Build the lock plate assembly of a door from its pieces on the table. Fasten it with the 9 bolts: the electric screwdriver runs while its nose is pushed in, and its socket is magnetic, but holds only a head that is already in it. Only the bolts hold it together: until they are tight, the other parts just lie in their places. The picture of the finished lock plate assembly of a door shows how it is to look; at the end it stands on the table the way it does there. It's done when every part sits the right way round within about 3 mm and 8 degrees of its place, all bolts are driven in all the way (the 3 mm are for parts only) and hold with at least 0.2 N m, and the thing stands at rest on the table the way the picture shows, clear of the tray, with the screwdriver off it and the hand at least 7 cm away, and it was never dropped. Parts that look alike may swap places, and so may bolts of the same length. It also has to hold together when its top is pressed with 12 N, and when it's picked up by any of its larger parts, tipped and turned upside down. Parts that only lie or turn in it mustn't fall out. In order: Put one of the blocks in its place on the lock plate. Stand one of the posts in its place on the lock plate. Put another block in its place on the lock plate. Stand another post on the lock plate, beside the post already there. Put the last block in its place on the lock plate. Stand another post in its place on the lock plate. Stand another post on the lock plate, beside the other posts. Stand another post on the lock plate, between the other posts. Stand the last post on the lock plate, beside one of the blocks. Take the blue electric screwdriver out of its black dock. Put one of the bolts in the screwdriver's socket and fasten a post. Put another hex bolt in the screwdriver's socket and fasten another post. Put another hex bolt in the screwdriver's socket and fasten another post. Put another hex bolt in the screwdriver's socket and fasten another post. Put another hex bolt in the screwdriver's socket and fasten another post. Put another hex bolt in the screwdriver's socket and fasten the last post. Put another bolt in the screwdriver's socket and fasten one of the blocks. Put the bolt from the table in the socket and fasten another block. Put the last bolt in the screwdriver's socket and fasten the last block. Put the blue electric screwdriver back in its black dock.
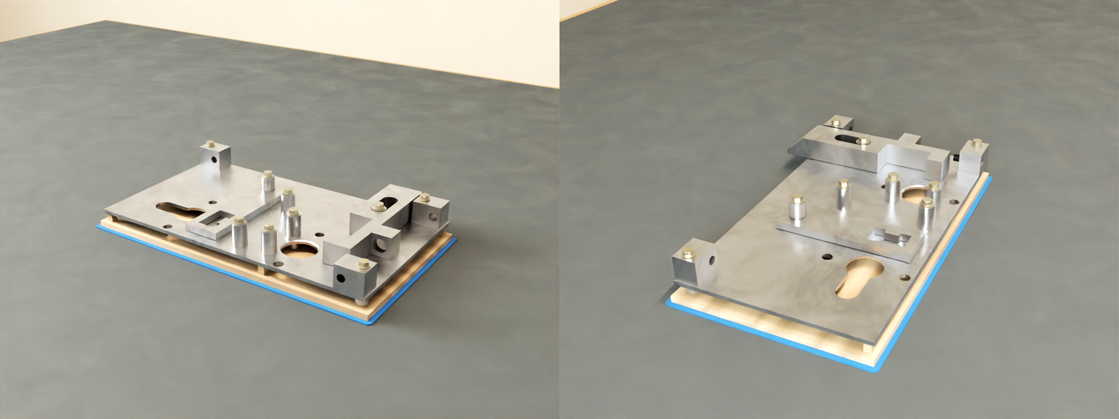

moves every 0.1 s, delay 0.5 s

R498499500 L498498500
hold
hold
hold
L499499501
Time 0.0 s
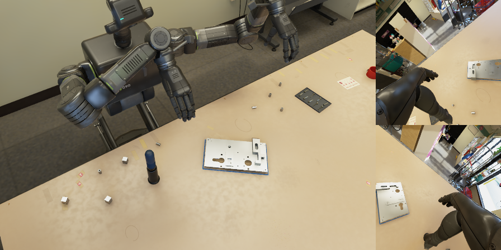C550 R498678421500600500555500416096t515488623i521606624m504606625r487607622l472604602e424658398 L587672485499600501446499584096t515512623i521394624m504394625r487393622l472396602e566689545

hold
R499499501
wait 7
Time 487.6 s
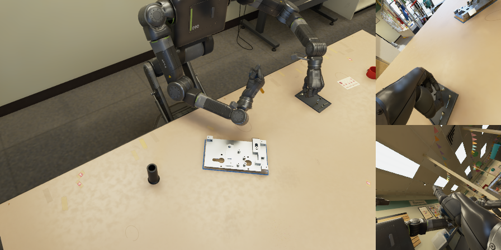C550 R567702500479462590584446497000t567594579i521546583m505540580r488536575l471546577e494734500 L643756512492600503494497600000t518463606i519448607m507456569r490459561l479460556e630704610

L471495495503500519500
L474495495503500519500
L475495495503499519500
L477496495504499519500
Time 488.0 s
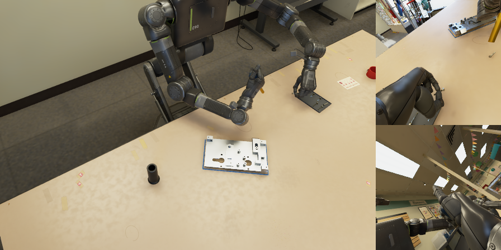C550 R567702500479462590584446497000t567594579i521546583m505540580r488536575l471546577e494734500 L629753510467594507496491600000t518463606i519448607m507456569r490459561l479460556e629707606

L478498496504499519500
L480498495504498520500
L481499497504498520500
L481499498504498519500
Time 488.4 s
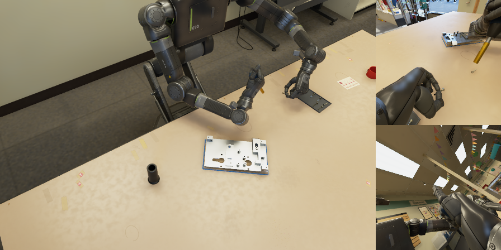C550 R567702500479462590584446497000t567594579i521546583m505540580r488536575l471546577e494734500 L617751507442581510499486599000t518463606i519448607m507456569r490459561l479460556e627711602

L481499498504497518500
L482499498504497518500
L483500498504497519500
L484500497504497519500
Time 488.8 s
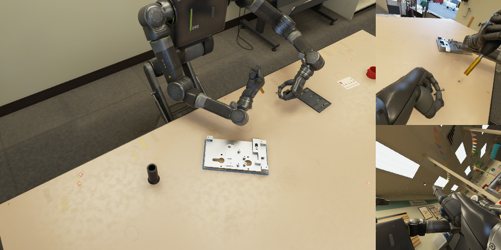C550 R567702500479462590584446497000t567594579i521546583m505540580r488536575l471546577e494734500 L609750506423563513501481598000t518463606i519448607m507456569r490459561l479460556e625714598

L486500498504497518500
L487500499505496518500
L489499499504496516500
L491497499503497512500
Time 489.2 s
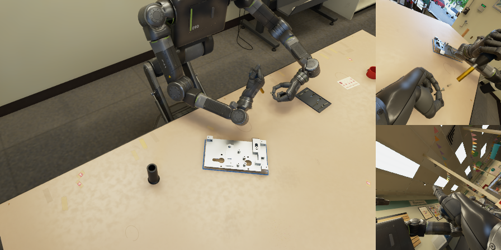C550 R567702500479462590584446497000t567594579i521546583m505540580r488536575l471546577e494734500 L600749505407536513504475597000t518462606i519448607m507456569r490459561l479460556e620721595

L490494497
L489492497501500502500e501499501
L492493498
hold
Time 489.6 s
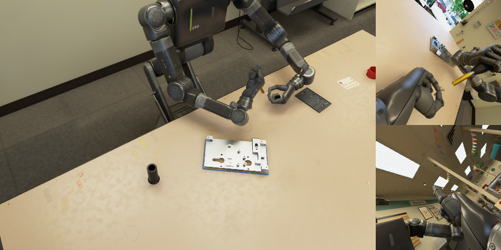C550 R567702500479462590584446497000t567594579i521546583m505540580r488536575l471546577e494734500 L595749504401510509506470595000t518462606i519448607m507456569r490459561l479460556e616725594

hold
hold
hold
hold
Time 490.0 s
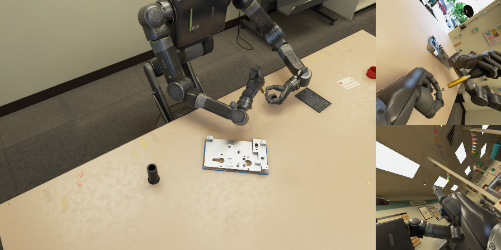C550 R567702500479462590584446497000t567594579i521546583m505540580r488536575l471546577e494734500 L592746503400504508507469595000t518462606i519448607m507456569r490459561l479460556e615726594

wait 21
Lt499499500
hold
hold
hold
L498498499499500500500
L498497498
L498496497499499500500t501498499
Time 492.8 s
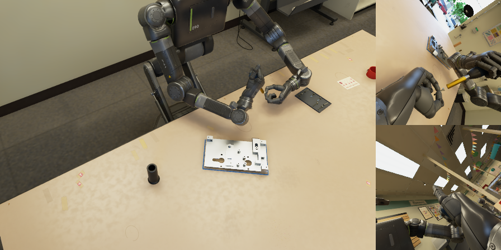C550 R567702500479462590584446497000t567594579i521546583m505540580r488536575l471546577e494734500 L592746503400504508506469595000t517463606i519448607m507456569r490459561l479460556e615726595

L497496497499499500500
L497496498
L498497500499500499500i500502499
L499497500
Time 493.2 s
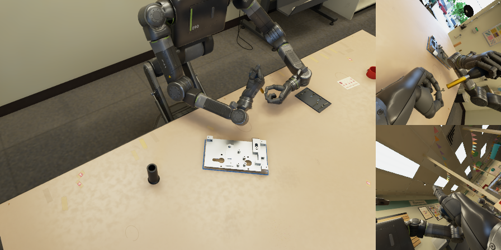C550 R567702500479462590584446497000t567594579i521546583m505540580r488536575l471546577e494734500 L591746502400504508507470595000t517463606i519448607m507456569r490459561l479460556e615726594

L498498500500500500500
hold
L497499500
L497499500
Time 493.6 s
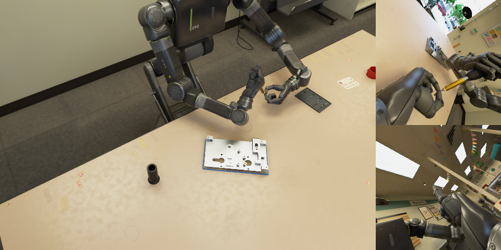C550 R567702500479462590584446497000t567594579i521546583m505540580r488536575l471546577e494734500 L591745501400504507506471595000t517463606i519448607m507456569r490459561l479460556e615726594

L496498500
L496498500
hold
L497499501
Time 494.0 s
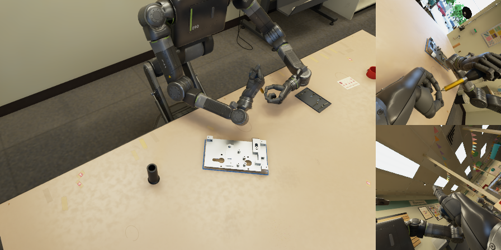C550 R567702500479462590584446497000t567594579i521546583m505540580r488536575l471546577e494734500 L591745501400504507506471596000t517463606i519448607m507456569r490459561l479460556e615726594

L496498500500500499500
L497498500500501496500
L499497500500503494500
Rl500499498 L500497500499503493500
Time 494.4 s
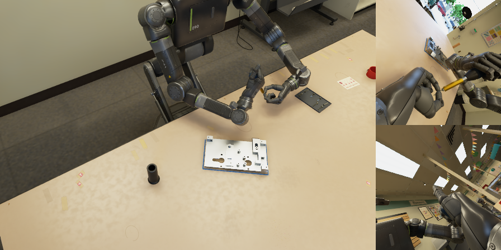C550 R567702500479462590584446497000t567594579i521546583m505540580r488536575l471546577e494734500 L590744501400504507506471596000t517463606i519448608m507456569r490459561l479460556e615726594

L500496499499503492500
L500496499500503492500
L500496499500503493500
L500497499500502495500
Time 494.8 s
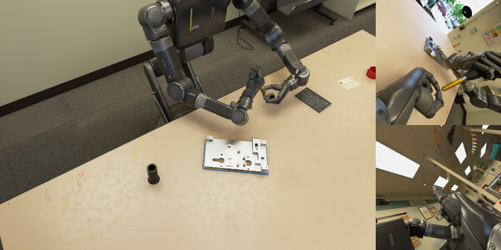C550 R567702500479462590584446497000t567594579i521546583m505540580r488536575l471546577e494734500 L589744501401508508506471595000t518463606i519448608m507456569r490459561l479460556e615725594

Ri501499495 L499497500499500496500
L499497501497496497500
L499497501495491496500
L499498502494489496500
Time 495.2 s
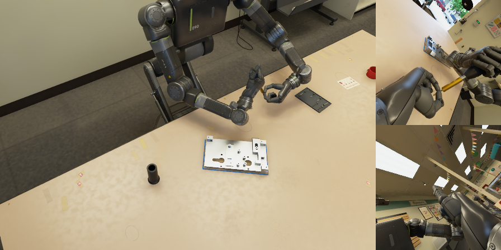C550 R567702500479462590584446497000t567594579i521546583m505540579r488536575l471546577e494734500 L589744501403518513507471595000t518463606i519448608m507456569r490459561l479460556e618723593

L499498502494489496500
L499499502494489496500
L499498502494489496500
L499498501494489496500
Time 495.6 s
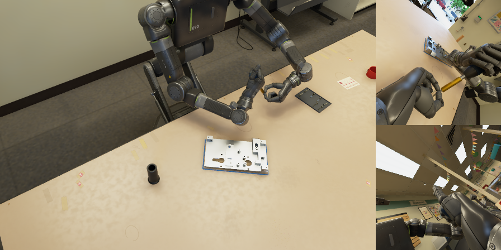C550 R567702500479462590584446497000t567594579i522546583m505540579r488536575l471546577e494734500 L590743500403524510503473596000t518463606i519448608m507456569r490459561l479460556e618723596

L499498501494489496500
L499498502494488496500e496500520
L499499502494489496500
L499499501494489496500
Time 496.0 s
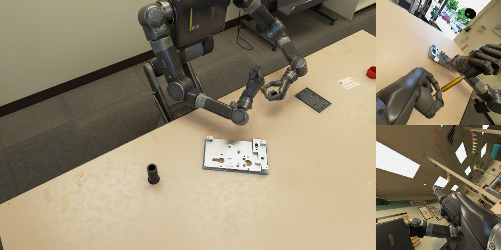C550 R567702500479462590584446497000t567594579i522546583m505540579r488536575l471546577e494734500 L590743500405530492486482597000t518462606i519448608m507456569r490459561l479460556e617724606

L499499501494489496500
L499499501494489496500
L498499501494490496500
hold
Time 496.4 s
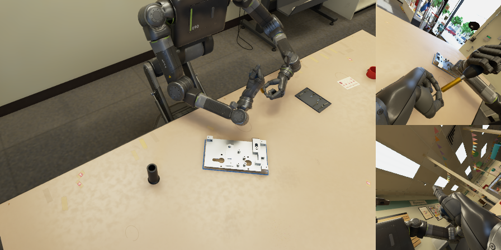C550 R567702500479462590584446497000t567594579i522546583m505540579r488536575l471546577e494734500 L590743500409534476471490595000t518462606i519448608m507456569r490459561l479460556e615724612

L499498501499498499500
L499498500500499500500
L499499500
hold
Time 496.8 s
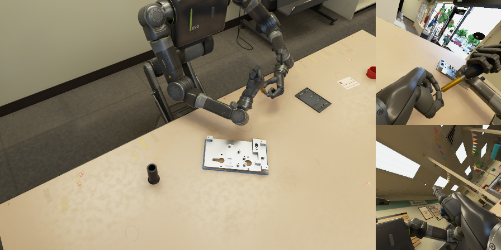C550 R567702500479462590584446497000t567594579i522546583m505540579r488536575l471546577e494734500 L590743500417536457454502589000t518463607i519448608m507456569r490459561l479460556e611725620

hold
hold
hold
hold
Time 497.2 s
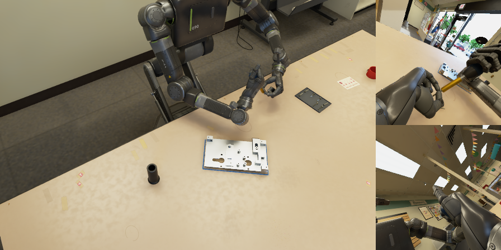C550 R567702500479462590584446497000t567594579i522546583m505540579r488536575l471546577e494734500 L590743500420536453451504587000t518463607i519448608m507456569r490459561l479460556e611725621

hold
hold
hold
hold
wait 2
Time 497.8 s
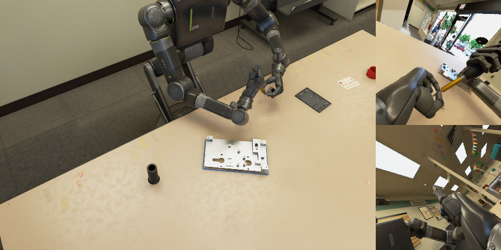C550 R567702500479462590584446497000t567594579i522546583m505540579r488536575l471546577e494734500 L590743500420536453451504587000t518463607i519448608m507456569r490459561l479460556e611725621

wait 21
Lt499498499
hold
hold
Lt500498499
hold
hold
hold
Lt500499500i500501500
Lt500501500i500499500
hold
Rr500500495 L498499500t500503500i500497500
Lt500503500
Lt500506501i499492500m500500502r500500502l500500501
Lt501503500i499493500r500501503l500500502
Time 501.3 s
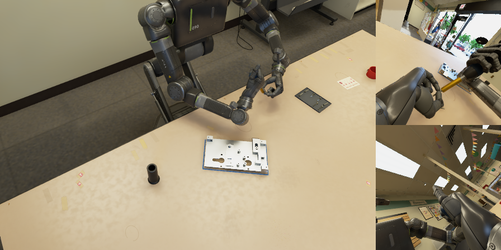C550 R567702500479462590584446497000t567594579i522546583m505540579r488536575l471546577e494734500 L590743500420536453451504587000t517463607i519448608m507456569r490459561l479460556e611725621

Lm500500502r500501503
Lm500500502r500500502l500500502
L499498500r500500502
L502498501m500500502l500501501
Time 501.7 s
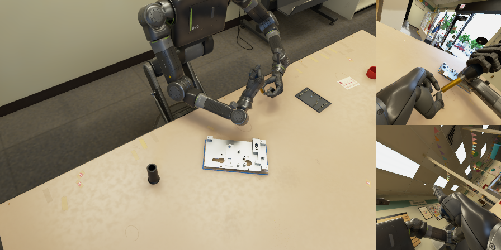C550 R567702500479462590584446497000t567594579i522546583m505540579r488536575l471546577e494734500 L590743500420536453451504587000t517466607i519445608m507456569r490459561l479460556e611725621

L504498503
L508499505l500501501
R498498500 L510500506
R495497495500501500500 L503500497501502497500
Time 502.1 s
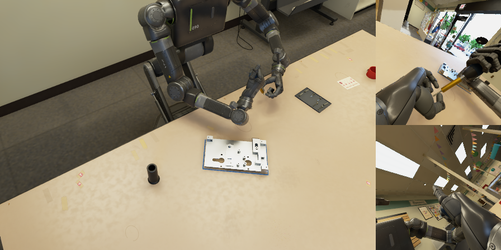C550 R567702500479462590584446497000t567594579i522546583m505540579r488536575l471546577e494734500 L590743500420536453451504587005t518468607i518439608m507456572r490460565l479460558e611725621

R491497488499502501500 L492499484503503493500
R486496480498503502500 L484497473506505489500
R483495474498504503500e483497484 L481498469507506486500
R480493467497506505500 L481498469507506484500
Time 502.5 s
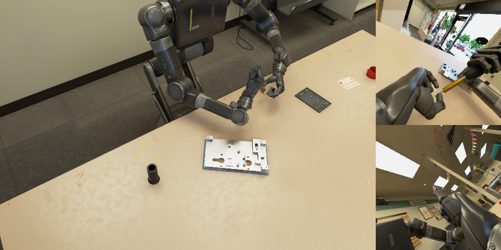C550 R567702500479462590584446497000t567594579i522546583m505540579r488536575l471546577e494734500 L593743501420536453451504587005t518468607i518439608m507456574r490460566l478461559e611725623

R477492462496507506500 L482499471507506483500
R476490458496509508500 L484498474507506482500
R478491456496511510500 L485499476506506482500
R480492456495512511500 L485499477505507482500
